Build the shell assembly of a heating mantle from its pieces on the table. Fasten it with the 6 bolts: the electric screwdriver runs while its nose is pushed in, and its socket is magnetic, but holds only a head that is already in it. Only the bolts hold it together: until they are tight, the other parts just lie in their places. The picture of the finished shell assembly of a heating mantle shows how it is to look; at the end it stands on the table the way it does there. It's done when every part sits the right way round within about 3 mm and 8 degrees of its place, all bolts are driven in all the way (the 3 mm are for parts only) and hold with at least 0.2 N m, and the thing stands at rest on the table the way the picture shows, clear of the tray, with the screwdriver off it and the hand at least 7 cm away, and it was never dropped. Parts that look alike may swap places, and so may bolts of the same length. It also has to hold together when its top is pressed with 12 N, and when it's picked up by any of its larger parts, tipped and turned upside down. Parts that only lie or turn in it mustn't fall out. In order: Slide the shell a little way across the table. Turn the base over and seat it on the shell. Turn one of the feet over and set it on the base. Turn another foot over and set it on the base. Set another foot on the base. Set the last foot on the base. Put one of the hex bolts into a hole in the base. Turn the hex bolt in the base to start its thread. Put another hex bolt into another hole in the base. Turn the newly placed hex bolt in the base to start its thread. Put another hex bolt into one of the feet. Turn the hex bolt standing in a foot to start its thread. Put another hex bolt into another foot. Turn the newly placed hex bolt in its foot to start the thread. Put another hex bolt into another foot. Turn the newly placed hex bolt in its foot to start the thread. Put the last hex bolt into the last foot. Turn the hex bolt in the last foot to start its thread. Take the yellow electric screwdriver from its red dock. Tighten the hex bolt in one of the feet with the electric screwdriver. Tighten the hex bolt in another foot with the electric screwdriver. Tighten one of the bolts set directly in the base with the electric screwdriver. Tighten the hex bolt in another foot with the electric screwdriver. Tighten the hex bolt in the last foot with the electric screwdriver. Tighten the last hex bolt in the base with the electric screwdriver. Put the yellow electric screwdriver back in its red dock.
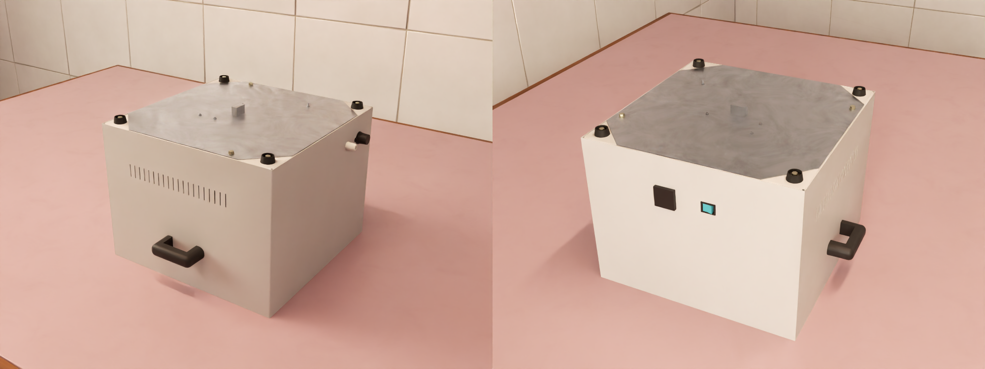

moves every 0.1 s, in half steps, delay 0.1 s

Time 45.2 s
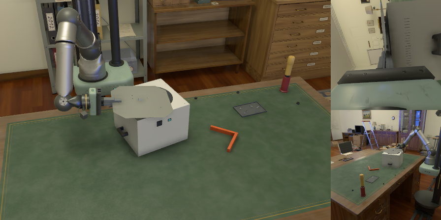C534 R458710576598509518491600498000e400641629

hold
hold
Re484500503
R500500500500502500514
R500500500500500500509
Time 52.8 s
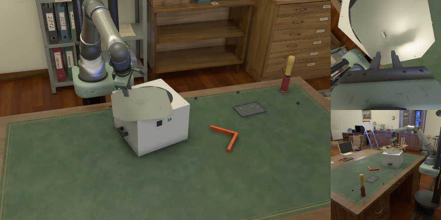C534 R467700578507596528486529405030e425632642

R556512511464460501500
R547512510467464498500
R535510510477472498500
R522506508486484499500
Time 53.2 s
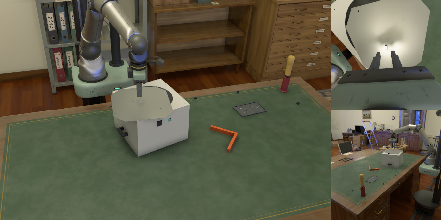C534 R479702581501600504514504401030e429627652

R510504502493492498500
hold
hold
hold
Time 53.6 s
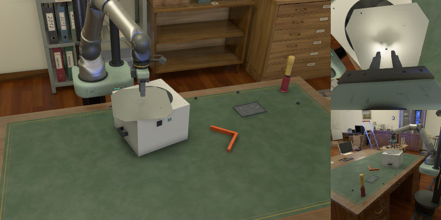C534 R480703581502600500520499402030e430626654

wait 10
R500502500
R499512498499500498500
R499526498500498497500
R499536498500498497500
